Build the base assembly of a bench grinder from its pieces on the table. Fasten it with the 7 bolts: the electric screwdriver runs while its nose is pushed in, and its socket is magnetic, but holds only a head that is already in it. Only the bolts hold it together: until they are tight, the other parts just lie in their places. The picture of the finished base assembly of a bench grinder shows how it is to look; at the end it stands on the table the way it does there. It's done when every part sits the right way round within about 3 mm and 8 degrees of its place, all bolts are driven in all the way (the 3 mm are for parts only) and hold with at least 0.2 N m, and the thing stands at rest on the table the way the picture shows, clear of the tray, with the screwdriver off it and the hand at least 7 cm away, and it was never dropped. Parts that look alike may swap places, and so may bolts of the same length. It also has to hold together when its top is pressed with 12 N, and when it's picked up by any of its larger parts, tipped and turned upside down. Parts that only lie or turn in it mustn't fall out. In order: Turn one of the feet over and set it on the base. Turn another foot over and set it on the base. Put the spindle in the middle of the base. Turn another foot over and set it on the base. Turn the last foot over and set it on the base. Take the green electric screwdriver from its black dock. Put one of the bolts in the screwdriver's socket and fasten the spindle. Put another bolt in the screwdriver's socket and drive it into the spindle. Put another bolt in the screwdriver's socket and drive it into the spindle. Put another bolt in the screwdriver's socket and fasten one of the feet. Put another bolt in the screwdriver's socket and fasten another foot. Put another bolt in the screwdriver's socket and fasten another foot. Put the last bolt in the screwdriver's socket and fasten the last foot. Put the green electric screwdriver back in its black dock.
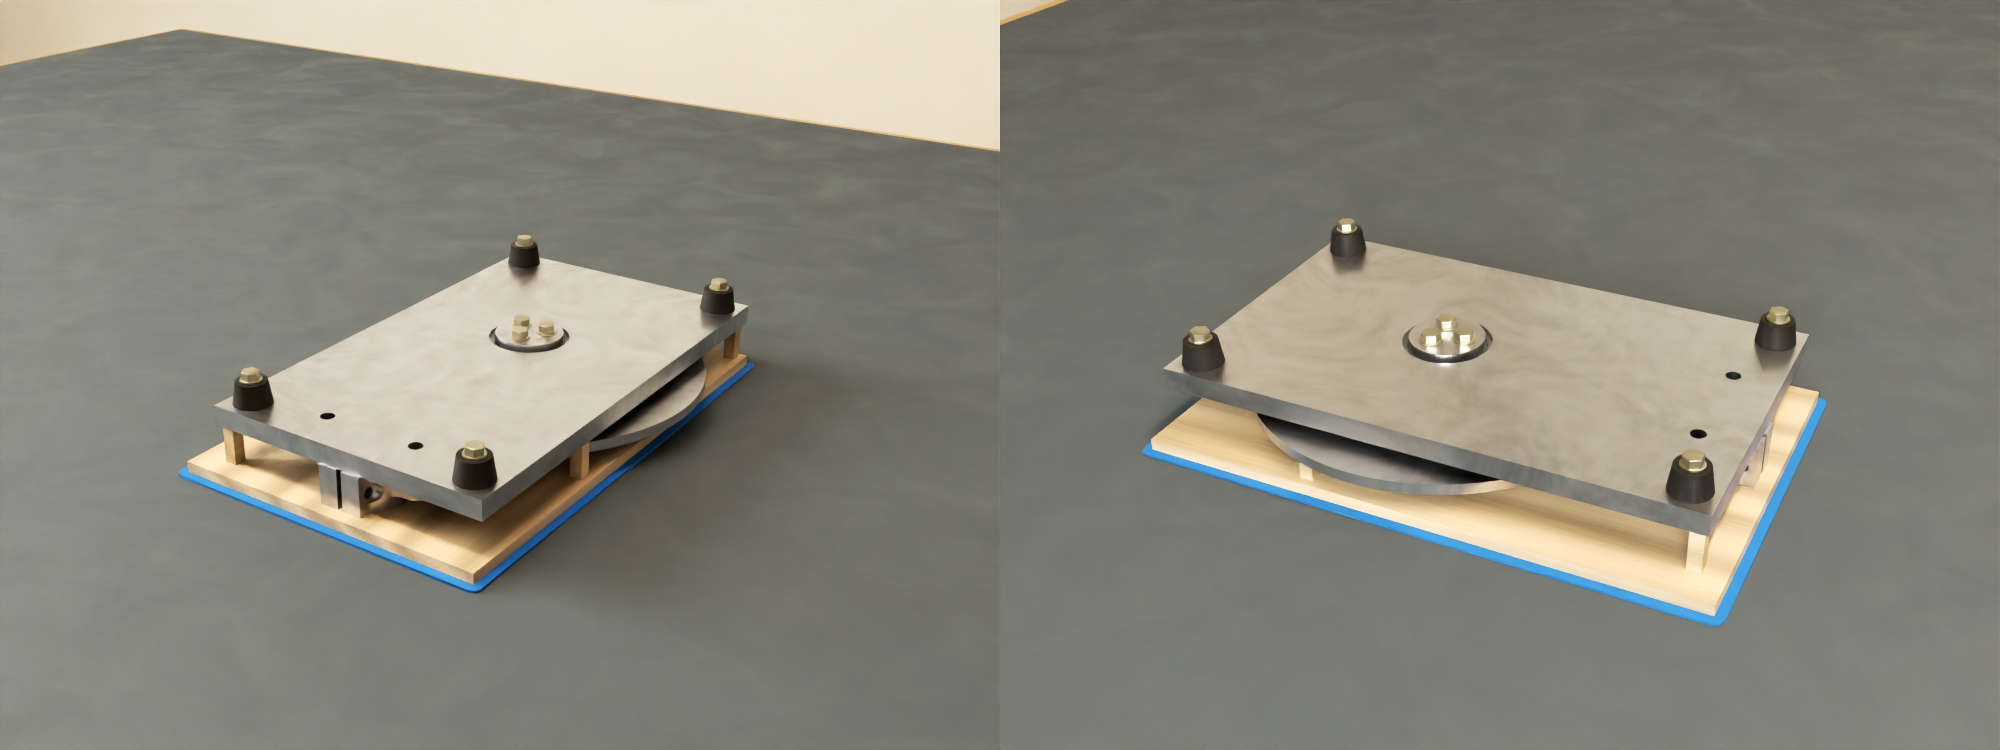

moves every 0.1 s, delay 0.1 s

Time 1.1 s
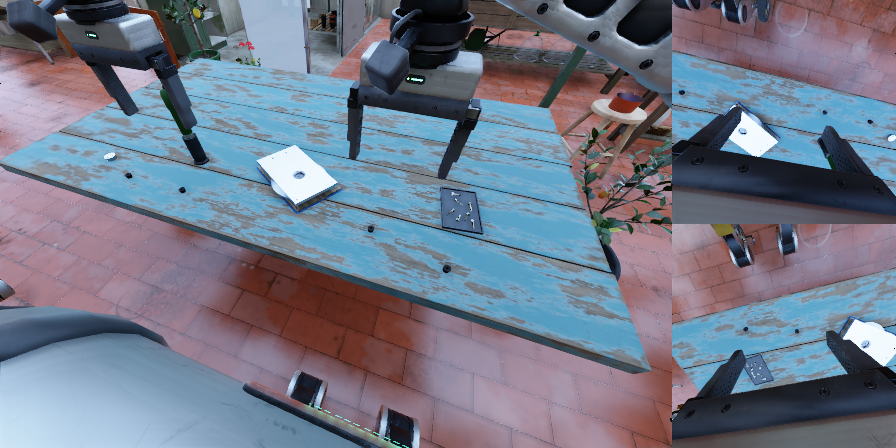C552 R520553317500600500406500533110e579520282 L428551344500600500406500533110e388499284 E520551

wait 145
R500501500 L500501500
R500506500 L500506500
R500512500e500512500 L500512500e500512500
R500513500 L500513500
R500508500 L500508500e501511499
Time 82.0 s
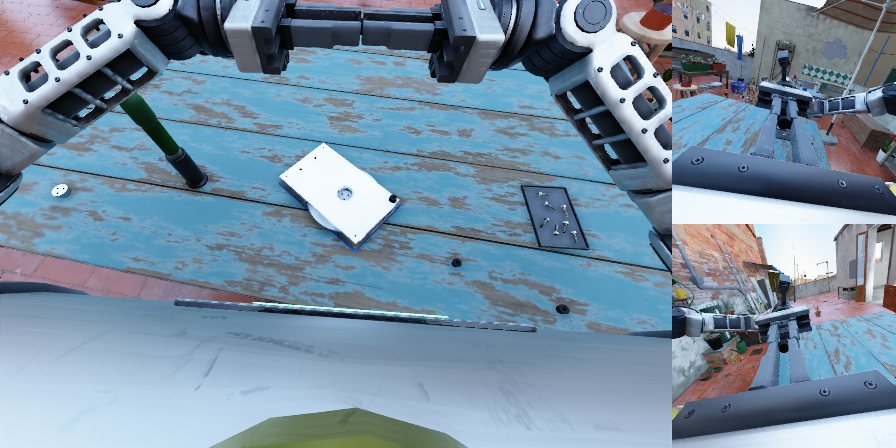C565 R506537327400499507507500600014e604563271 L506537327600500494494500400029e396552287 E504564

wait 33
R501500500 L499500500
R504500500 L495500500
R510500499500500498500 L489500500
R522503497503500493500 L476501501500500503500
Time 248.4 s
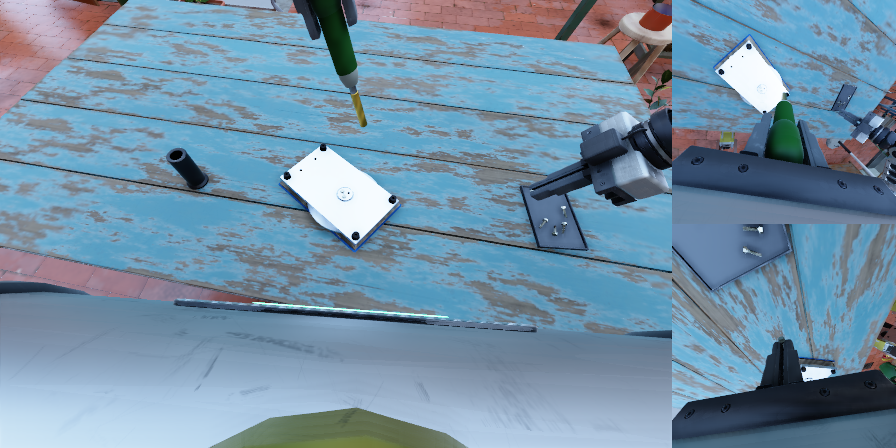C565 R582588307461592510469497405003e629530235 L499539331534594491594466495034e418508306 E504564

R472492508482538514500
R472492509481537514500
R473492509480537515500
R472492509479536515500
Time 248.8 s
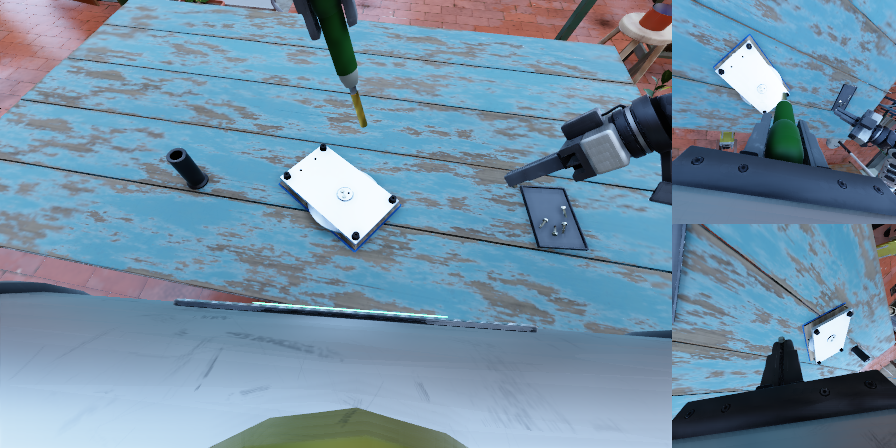C565 R570584311449585512427464442003e629535239 L499539331534594491594466495034e418508306 E504564

R471492508478535515500e497507510
R471493508476534516500
R471493509475533516500
R470494510474532516500
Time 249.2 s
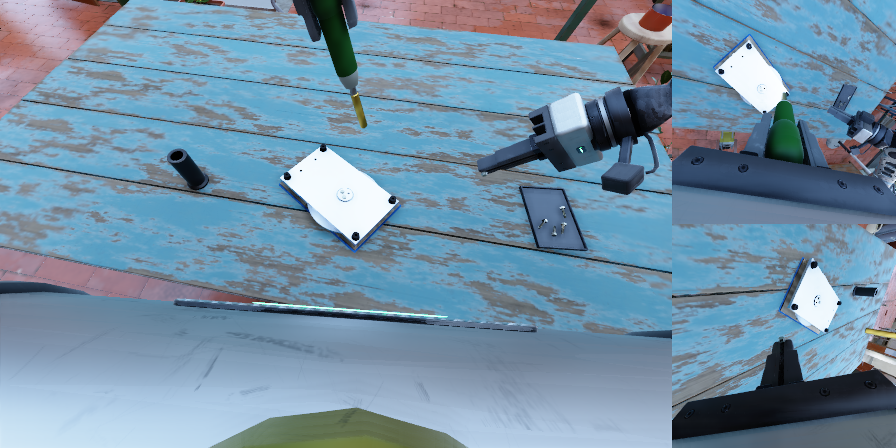C565 R558581315437576515423436501003e627539243 L499540331534594491594466495034e418508306 E504564

R469494510473531517500
R469495509472530517500
R469496510471529517500 L500499500
R468497511470528517500
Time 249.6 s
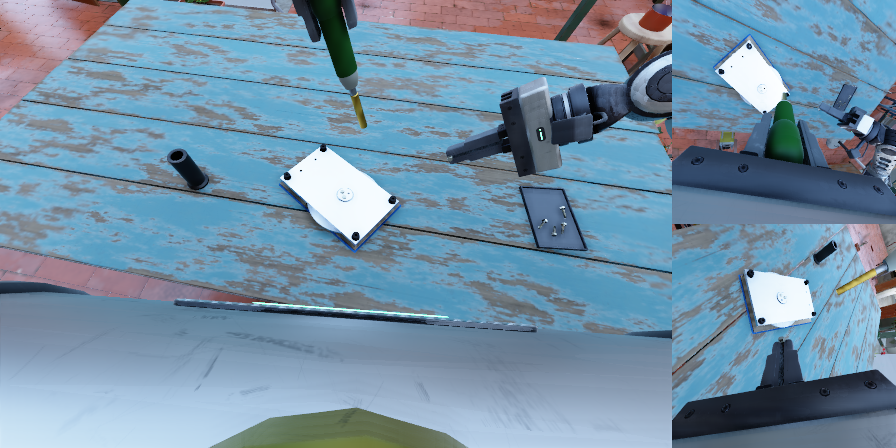C565 R544579319427566518454433558003e624545249 L499540331534594491594466496034e417508306 E504564

R466497512469526518500
R463496513468525518500e487514521
R460497512467523518500
R461502510471519515500
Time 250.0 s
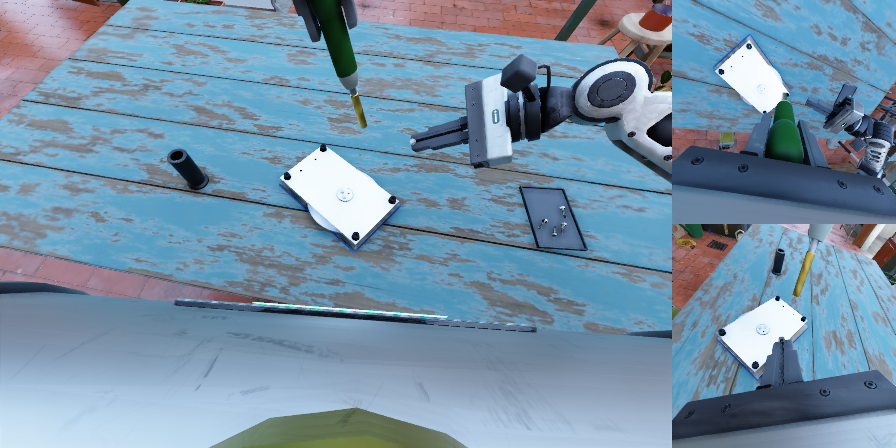C565 R529577324418554520499464593003e619552257 L499540331534594491594466496034e417508306 E504564

R465509509477515512500
R475509506487509507500
R486506503495504503500
R494502501
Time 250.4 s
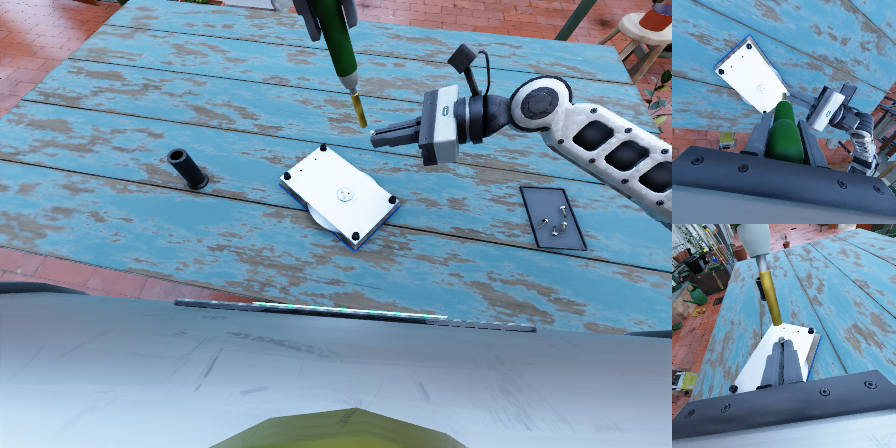C565 R514580328414546521523499597003e612558265 L499540331534594491594466496034e418508306 E504564

R498501500
hold
hold
hold
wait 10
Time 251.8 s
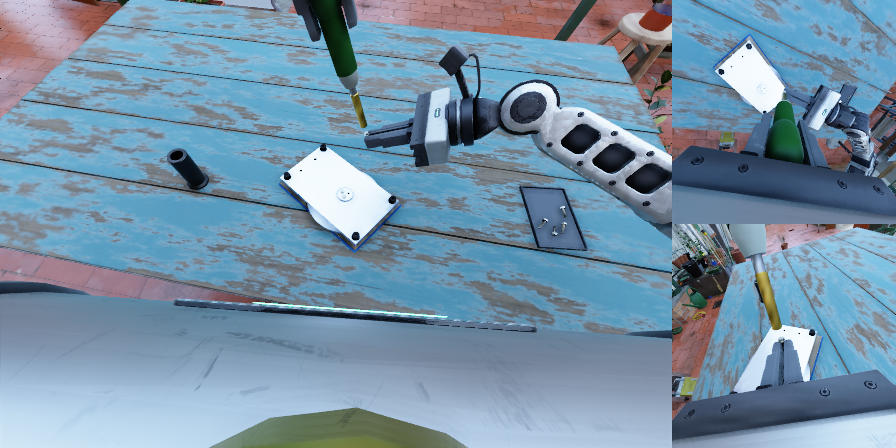C565 R513580328414546521524500597003e611559265 L499540331534594491594466496034e417508306 E504564

hold
L501501500
L502503500
L502506500
L502507500
R500499500 L502507499
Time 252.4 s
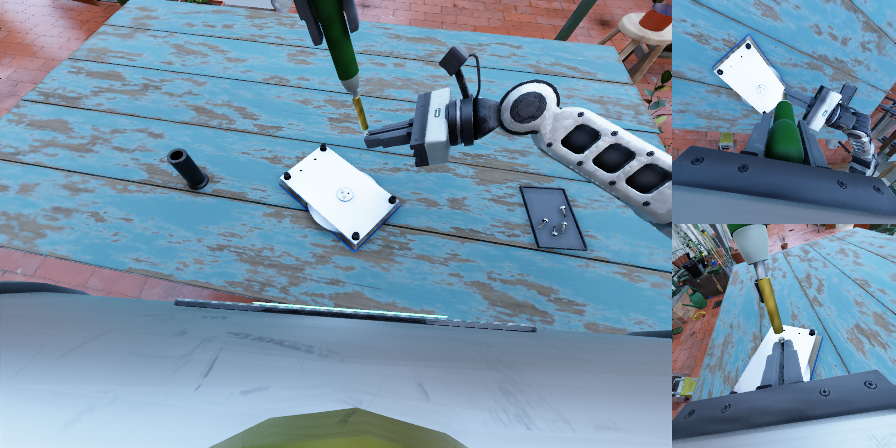C565 R513580328414546521524500597003e611559265 L499541331534594491594466495034e418509306 E504564

L502505499499498500500
L502503499496490500500
L502503500493480501500
L501502499490473502500e499494498
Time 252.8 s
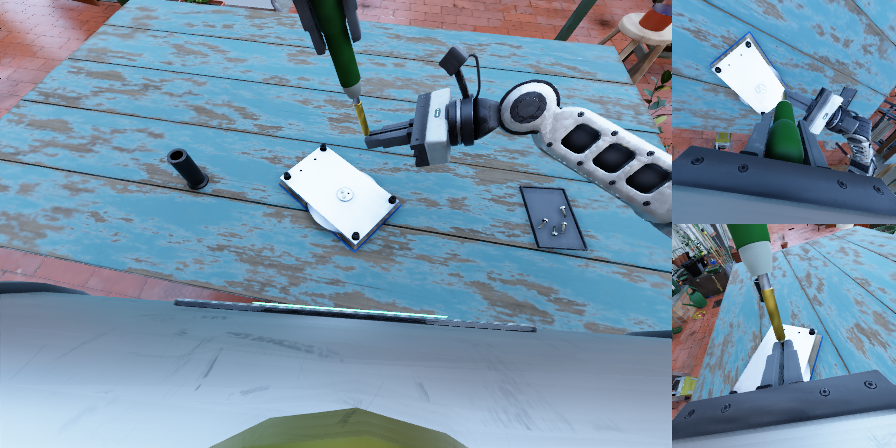C565 R513580328414547521524501597003e611559265 L500544331534594491594466502034e418510307 E504564

L501501499489468503500
L501500499488467503500
L501501499488467502500
L501502499488466502500e499493498
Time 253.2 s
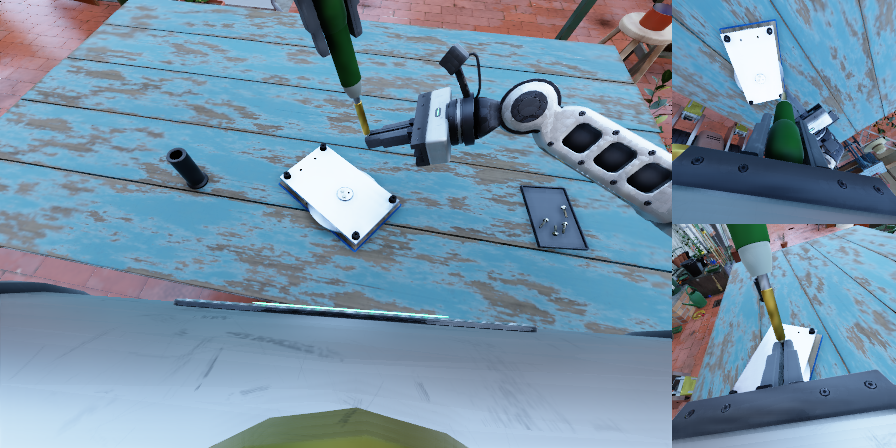C565 R513580328414547521524500597003e611559266 L500543331534594491581475553034e417507306 E504564

L501501499488466503500
L501500499488467503500
L501500500489469502500
L500501500491475502500
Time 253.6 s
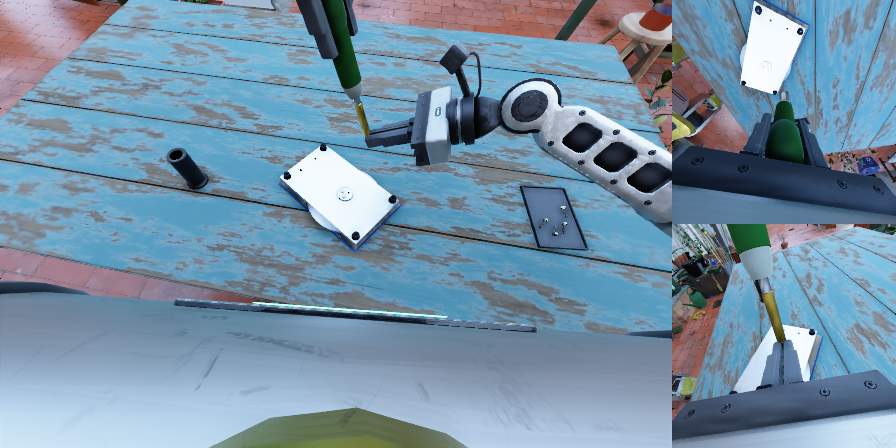C565 R513580328414546521524500597002e611559266 L501544331534594492545491589034e417504305 E504564

L500501500494484501500e500495499
L500500500499498500500
L501500500503508499500
L501501500503508499500
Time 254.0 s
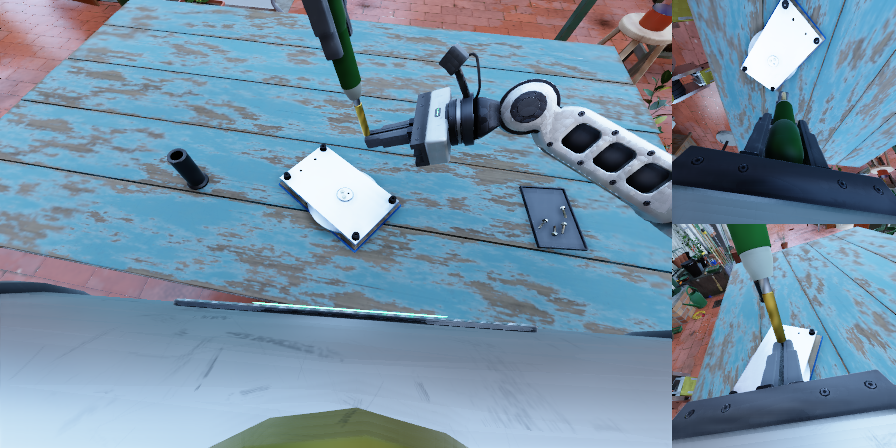C565 R513580328414546521524500597002e611559266 L500544331535593492529497596034e417503305 E504564

hold
hold
hold
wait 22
R500499500500500501515
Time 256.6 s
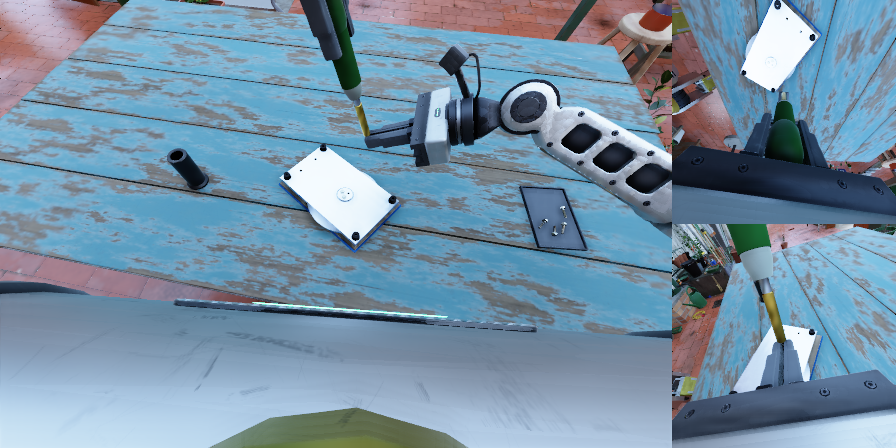C565 R513580328414546521524500597003e611559266 L501544331535594492536495593034e417504305 E504564

R499500500500500500510
hold
L499498500
hold
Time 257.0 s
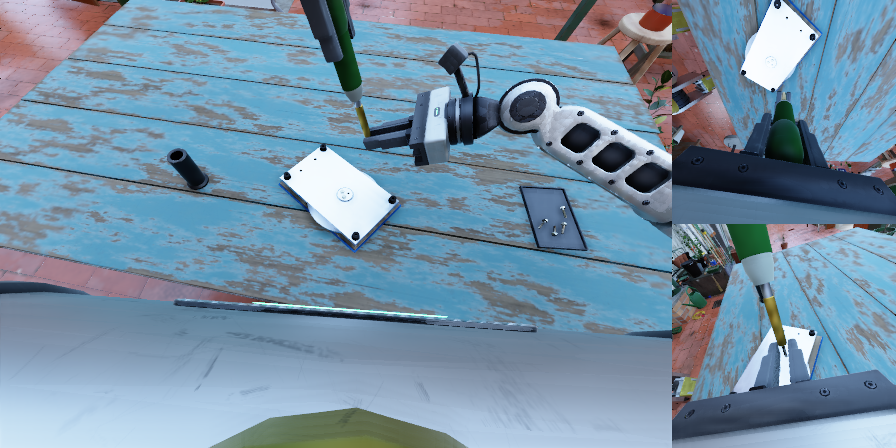C565 R512580328414546522524500597013e611559266 L501545331535593492536495593034e417504305 E504564

hold
R501500500
R503499499
R505497499
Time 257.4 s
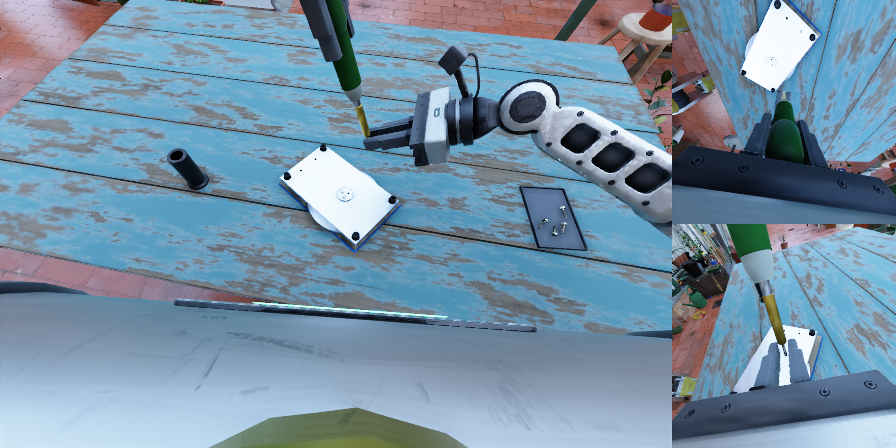C565 R513580328414546521524500597013e611559265 L501544331535593492535495593034e417504305 E504564

R513494497505497498500 L501499498
R524489494512492494500 L503500496501501501500
R533490492520487489500 L506504489503506504500
R539495492528482485500 L509510481506513508500
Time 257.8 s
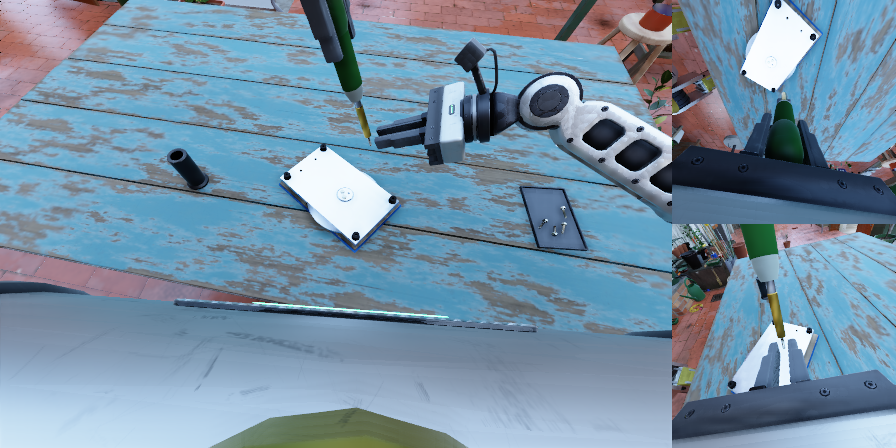C565 R519577327415548521519491598013e615556262 L501545330534594492536494593034e417504305 E504564

R540500492531478483500 L510521477508521512500
R538502494531475482500 L509532477509528517500e531496507
R536504495531474482500e510486488 L506537483508527517500
R535504496531473483503 L503535492505521512500
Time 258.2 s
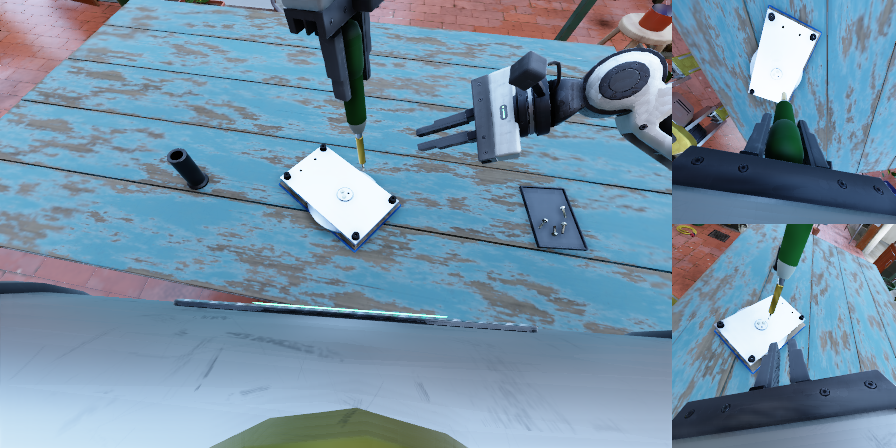C565 R537576323423561519477445580013e622547254 L505555320511599497567495574034e430501308 E504564

R533505495530472483500 L500526497502512507500
R531506495528470483500 L499515499501505503500
R530505495527469483496 L500506499
R530505495526469484500
